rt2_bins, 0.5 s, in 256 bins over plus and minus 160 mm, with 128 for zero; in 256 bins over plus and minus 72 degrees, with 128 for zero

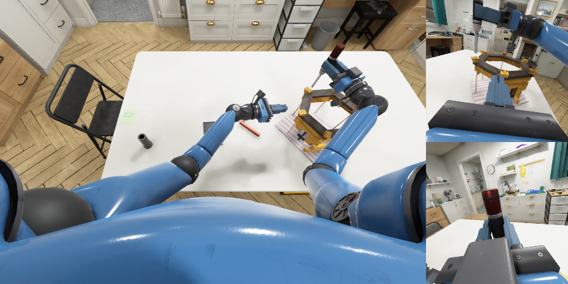R 665 -459 352, 91 40 2, 40 -91 0, 30. L 550 -306 217, 18 -98 -9, -98 -18 0, 2. Base. Head 0 64. Camera 93 -1 826, 44 0 -90, 0 -100 0

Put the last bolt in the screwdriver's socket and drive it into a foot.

0 108 152 141 129 127 138 255 128 128 128 128 128 128 255 128 128 128 128 128
